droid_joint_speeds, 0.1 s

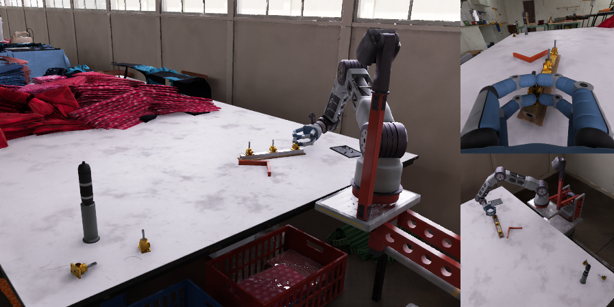R joints 39 61 82 51 102 -59, 817 -165 61, 0 98 -21, 100 -1 -5, 0, tips 18 -8 131, 18 6 131, -18 10 132, -18 -10 132. Torso joints 297. Base. Camera -363 1299 635, 70 -63 -33, -66 -75 2

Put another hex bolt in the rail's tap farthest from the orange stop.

[0.00, 0.00, 0.00, 0.00, 0.00, 0.00, 1.00, 0.000, 0.000, 0.000, 0.000, 0.000, 0.000, 0.000, 0.000, 0.000, 0.000, 0.000, 0.000, 0.000, 0.000, 0.000, 0.00]
